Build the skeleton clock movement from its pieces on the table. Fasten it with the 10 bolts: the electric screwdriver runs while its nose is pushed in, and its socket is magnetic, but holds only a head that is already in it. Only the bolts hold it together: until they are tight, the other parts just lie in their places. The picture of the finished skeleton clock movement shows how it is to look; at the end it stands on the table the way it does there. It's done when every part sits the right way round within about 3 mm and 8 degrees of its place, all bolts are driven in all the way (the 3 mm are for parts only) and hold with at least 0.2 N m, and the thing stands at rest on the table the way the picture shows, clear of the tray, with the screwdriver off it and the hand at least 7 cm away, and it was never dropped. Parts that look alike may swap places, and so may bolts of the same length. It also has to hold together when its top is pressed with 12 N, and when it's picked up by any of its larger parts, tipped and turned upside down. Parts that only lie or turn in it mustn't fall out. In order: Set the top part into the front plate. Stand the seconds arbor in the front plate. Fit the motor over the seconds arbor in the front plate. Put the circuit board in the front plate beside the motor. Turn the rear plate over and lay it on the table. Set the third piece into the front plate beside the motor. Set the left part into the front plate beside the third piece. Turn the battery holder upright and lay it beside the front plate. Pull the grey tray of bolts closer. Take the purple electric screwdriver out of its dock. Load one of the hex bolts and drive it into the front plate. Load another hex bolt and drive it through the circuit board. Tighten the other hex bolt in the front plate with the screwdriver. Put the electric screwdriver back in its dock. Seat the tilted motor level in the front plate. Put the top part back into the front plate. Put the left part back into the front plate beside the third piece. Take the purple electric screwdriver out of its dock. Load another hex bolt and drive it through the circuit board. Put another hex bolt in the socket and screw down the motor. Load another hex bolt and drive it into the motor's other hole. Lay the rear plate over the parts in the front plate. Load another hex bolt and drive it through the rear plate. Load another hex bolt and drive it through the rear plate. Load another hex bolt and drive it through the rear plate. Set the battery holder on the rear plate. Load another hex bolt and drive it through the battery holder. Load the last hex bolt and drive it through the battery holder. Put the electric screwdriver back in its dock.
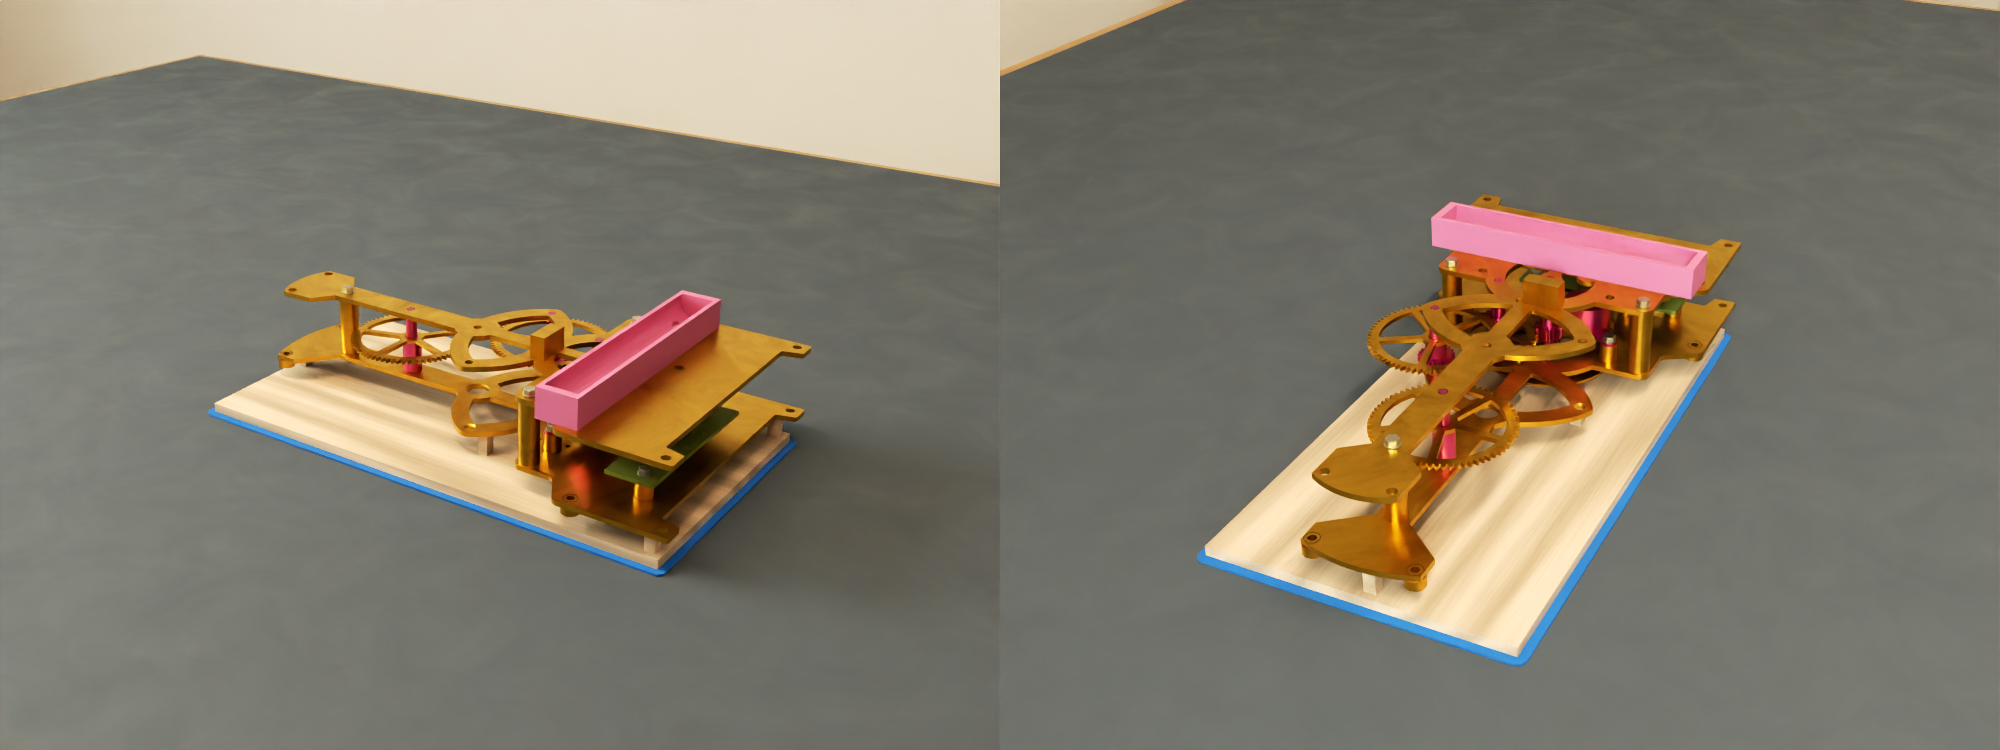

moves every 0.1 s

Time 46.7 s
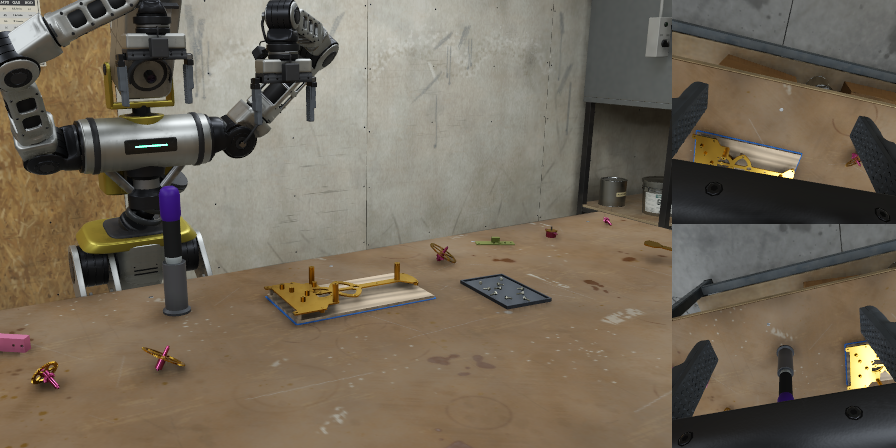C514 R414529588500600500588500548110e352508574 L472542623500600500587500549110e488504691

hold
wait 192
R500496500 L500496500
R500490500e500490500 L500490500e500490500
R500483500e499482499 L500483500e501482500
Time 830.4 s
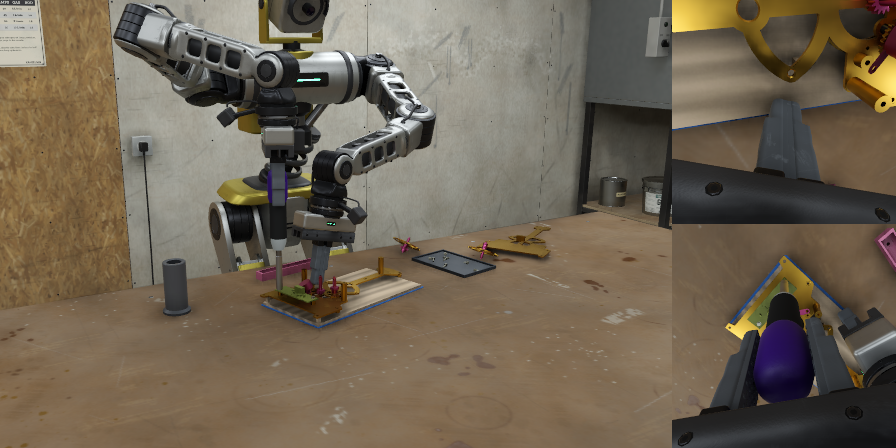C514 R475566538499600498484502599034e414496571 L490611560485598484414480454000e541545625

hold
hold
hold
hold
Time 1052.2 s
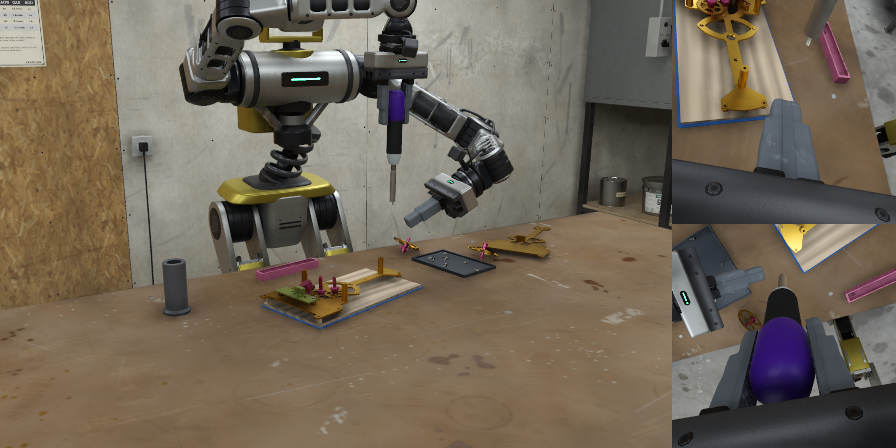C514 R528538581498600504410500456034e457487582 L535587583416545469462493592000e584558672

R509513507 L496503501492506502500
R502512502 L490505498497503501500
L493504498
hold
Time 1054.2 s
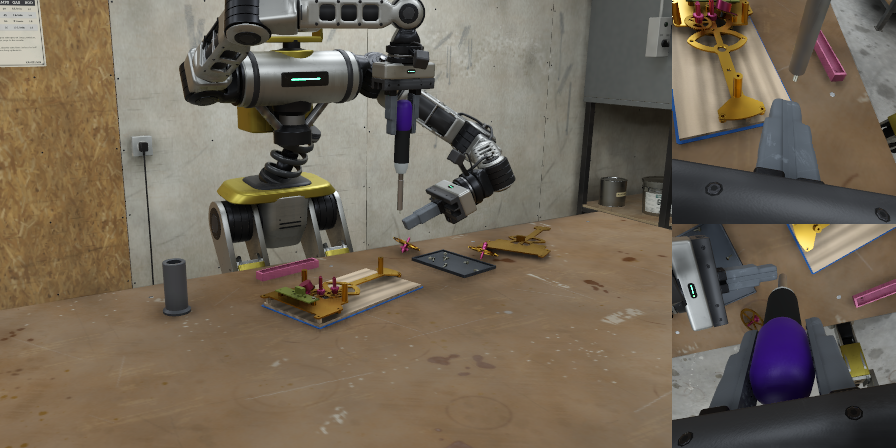C514 R531543582498600504412500452034e460490582 L534588583414541471468500595000e582560671

hold
hold
hold
hold
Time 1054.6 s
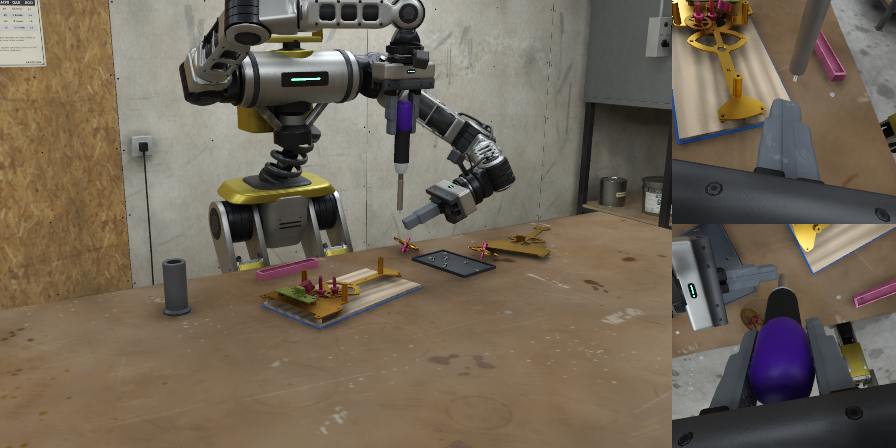C514 R531543582498600504412500452034e460490582 L534588583414541471468500595000e582560671

hold
hold
hold
hold
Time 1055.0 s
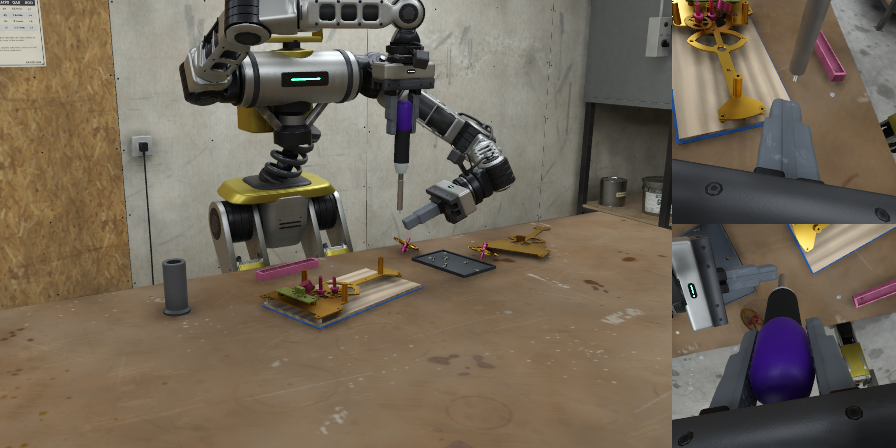C514 R531543582498600504412500452034e460490582 L533588583414541471468500595000e582560671

hold
hold
hold
hold
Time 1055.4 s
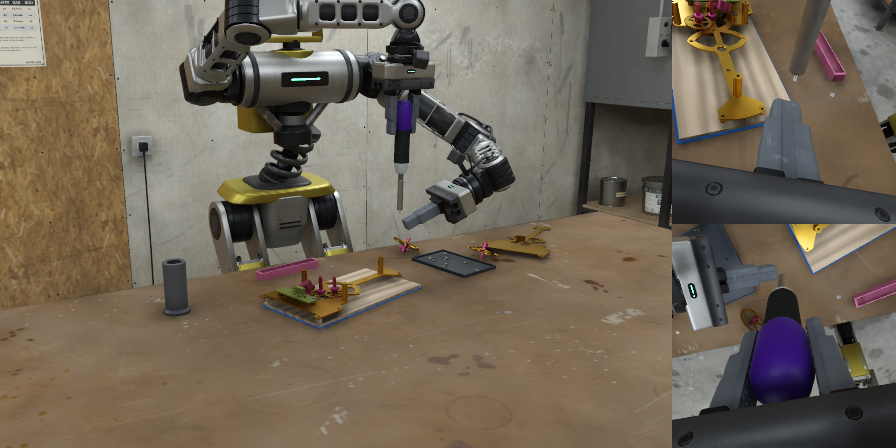C514 R531543582498600504412500452034e460490582 L533588583414541471468500595000e582560671

hold
hold
hold
hold
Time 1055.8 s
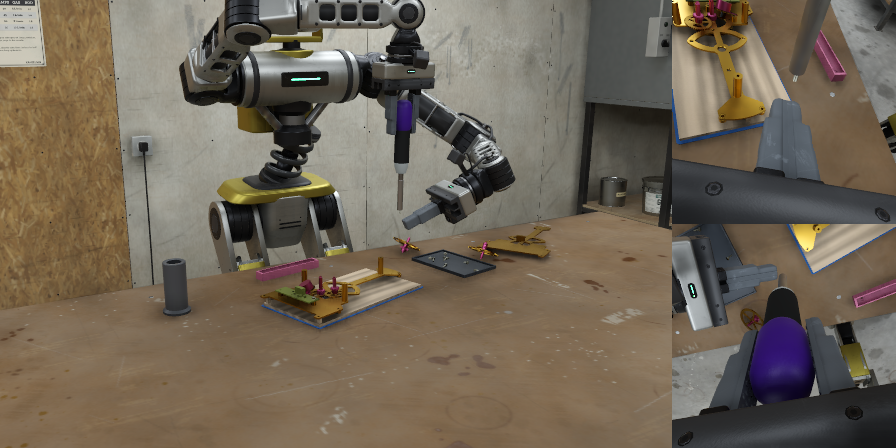C514 R531543582498600504412500452034e460490582 L533588583414541471468500595000e582560671

hold
hold
hold
hold
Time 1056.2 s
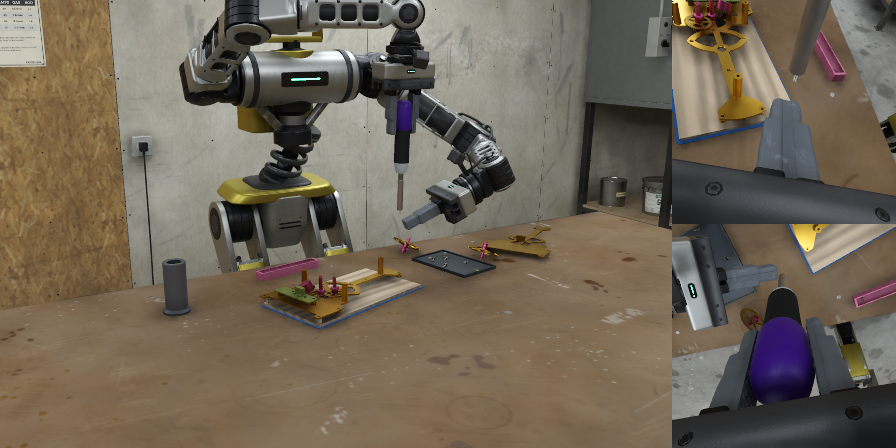C514 R531543582498600504412500452034e460490582 L533588583414541471468500595000e582560671

hold
hold
hold
hold
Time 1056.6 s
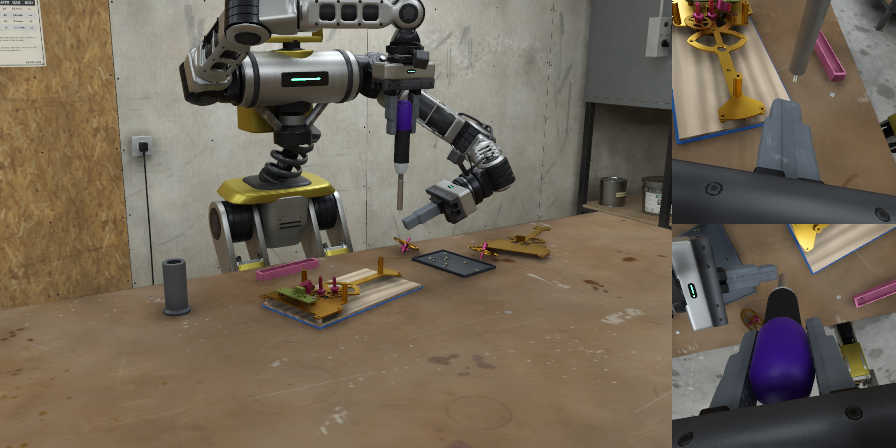C514 R531543582498600504412500452034e460490582 L533588583414541471468500595000e582560671

hold
hold
hold
hold
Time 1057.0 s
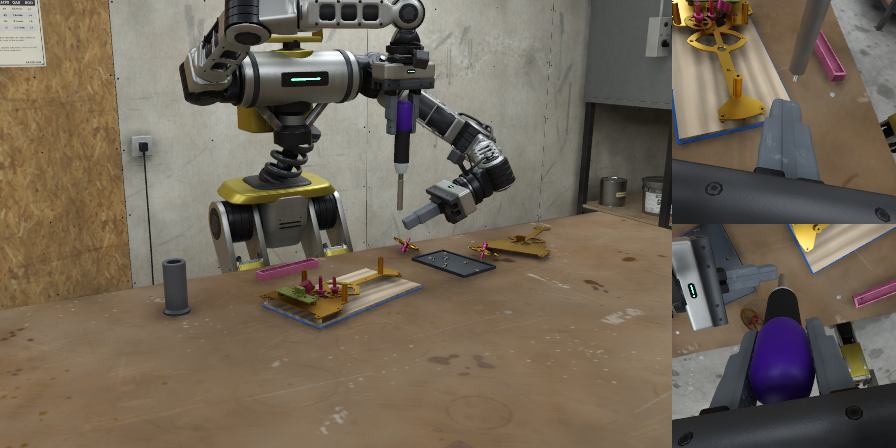C514 R531543582498600504412500452034e460490582 L533588583414541471468500595000e582560671

hold
hold
R499498500500495500500
R499498500501487499500
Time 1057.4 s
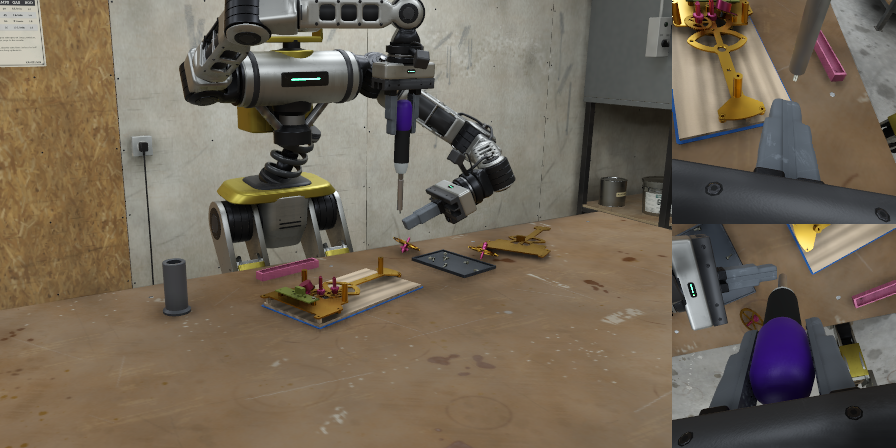C514 R531543582498600504414500449034e460490582 L534588583414541471468500595000e582560671

R500499500501479499500e500501500
R500499499500474499500
R500498500500473499500
R499499500500473500500
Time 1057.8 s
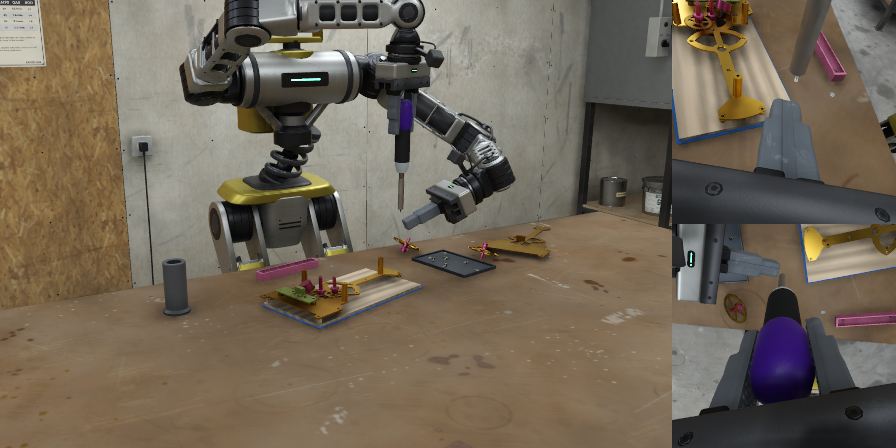C514 R531543582498600504437502422034e460491581 L534588583414541471468500595000e582560671

R499500499500472500500
R500499499500472499500
R500498499500472499500
R499499499500472499500
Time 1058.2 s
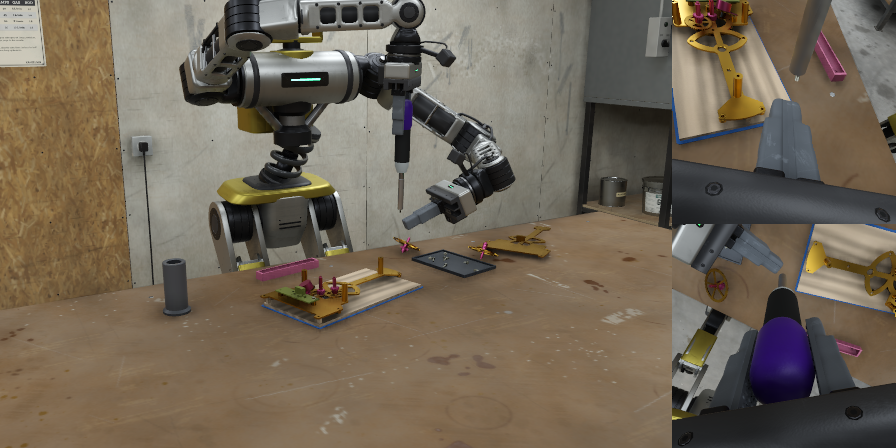C514 R530543582497600503475502403034e460493580 L533588583414541471468500595000e582560671

R499499499501473499500
R499499499501474500500
R500498500500476500500
R500498501500479499500
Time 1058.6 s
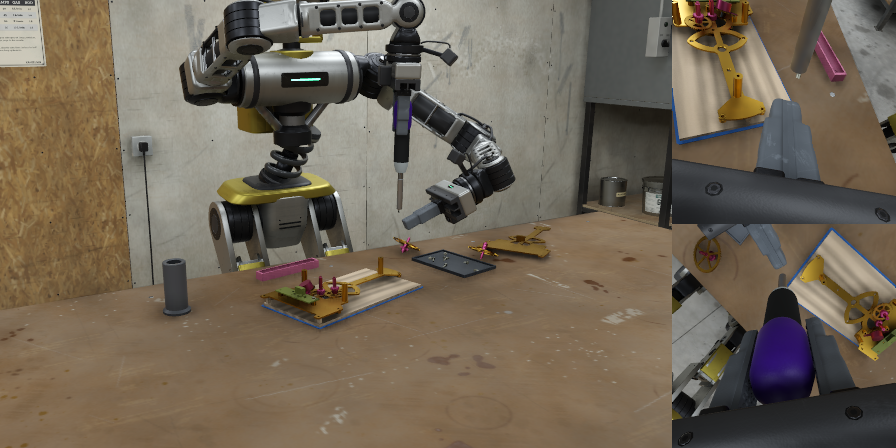C514 R530542581496600502514503401034e460494580 L534588583414541471468500595000e582560671

R500499500500484499500
R500500499500489500500
R500499500500494500500
hold
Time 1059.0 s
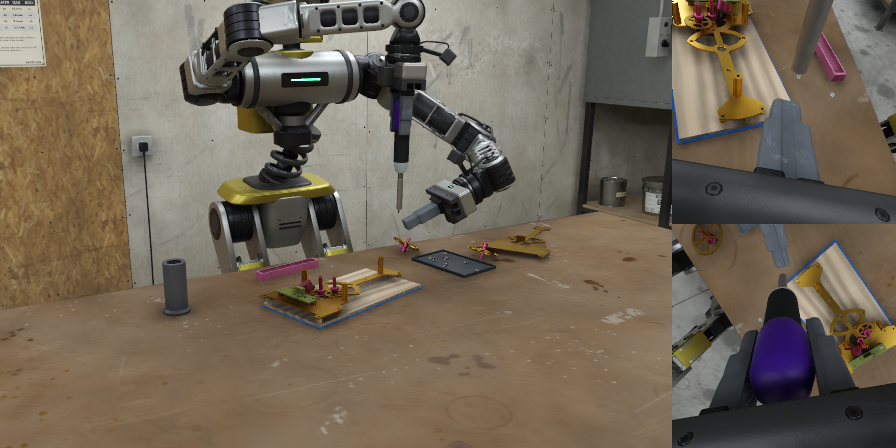C514 R530543581497600502531503405034e460495579 L534588583414541471468500595000e582560671

R500499500500499500500
hold
hold
hold
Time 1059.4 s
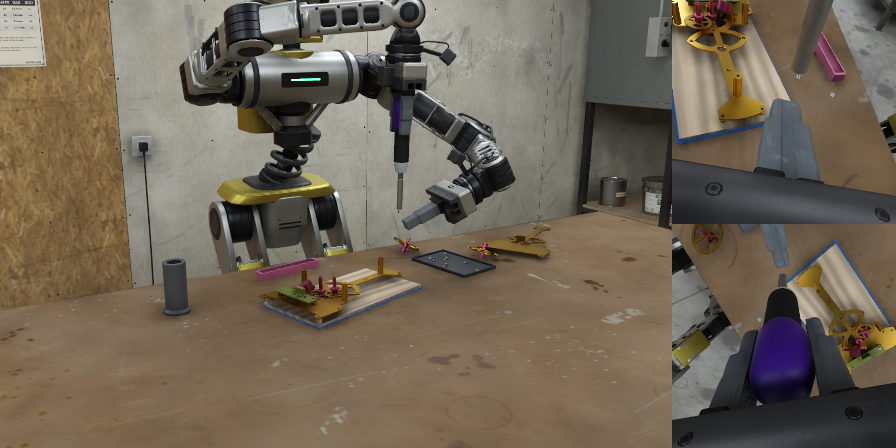C514 R530543581496600502532503405034e460495579 L534588583414541471468500595000e582560671

hold
hold
hold
hold
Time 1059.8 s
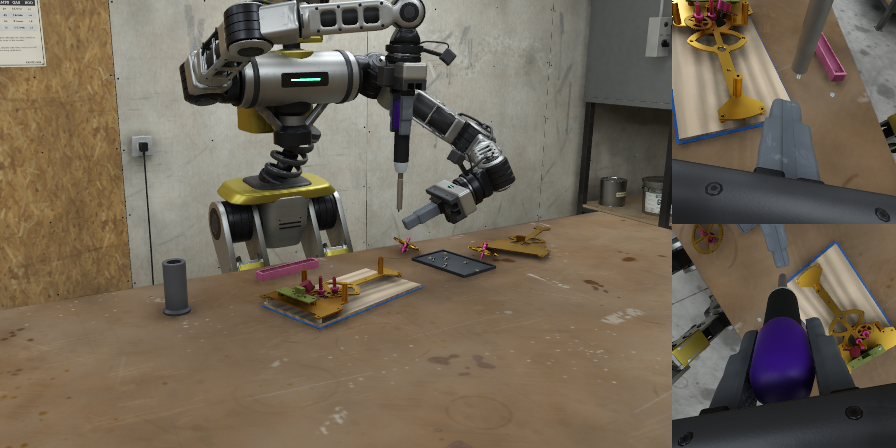C514 R530543581496600502532503405034e460495579 L533588583414541471468500595000e582560671

hold
hold
hold
hold
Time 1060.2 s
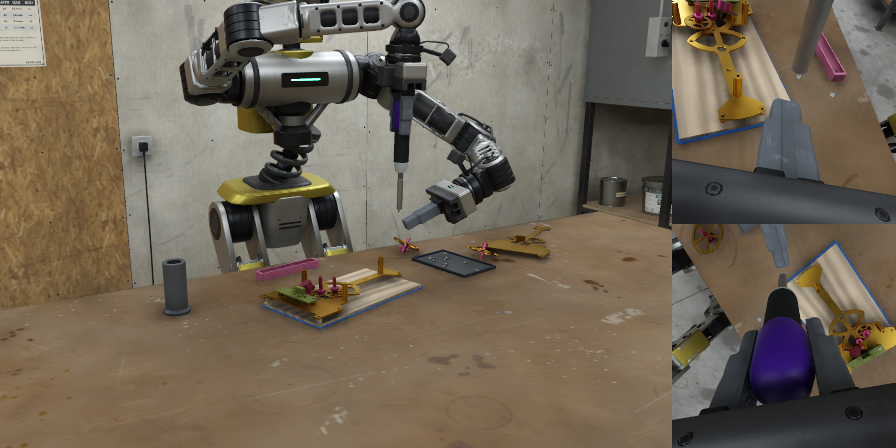C514 R530543581496600502532503405034e460495579 L533588583414541471468500595000e582560671

hold
hold
hold
hold
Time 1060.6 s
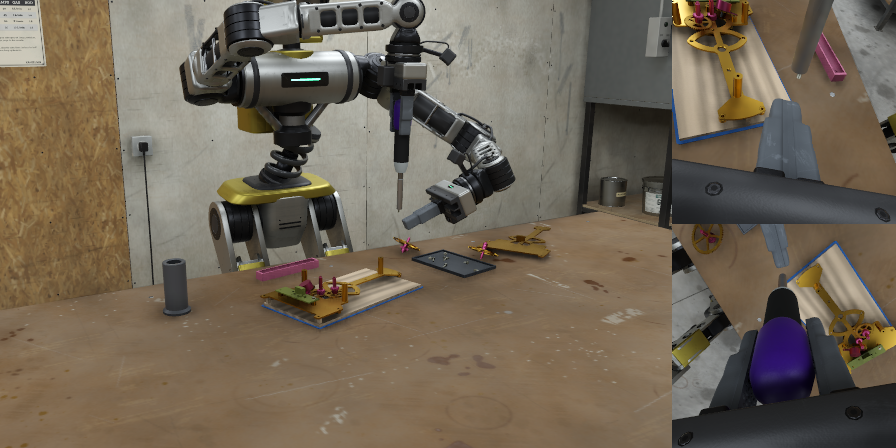C514 R530543581497600502532503405034e460495579 L533588583414541471468500595000e582560671

hold
hold
hold
hold
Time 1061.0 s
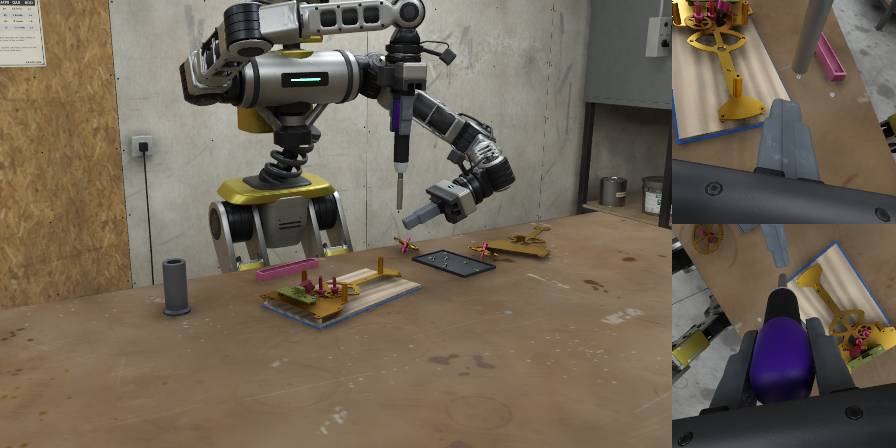C514 R530543581497600502532503405034e460495579 L533588583414541471468500595000e582560671

hold
hold
hold
hold
